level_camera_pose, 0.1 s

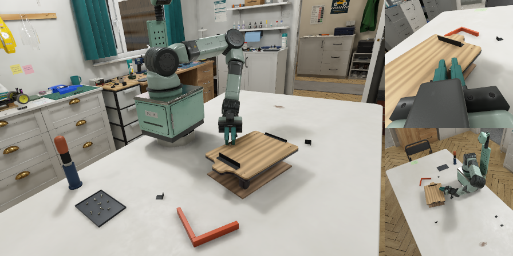R 109 415 778, -15 24 -96, -99 0 16, 13. Camera 517, -3 41 91, 100 8 0
R527604444485524404401500516013

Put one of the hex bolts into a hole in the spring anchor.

R527604445485524404401500516000
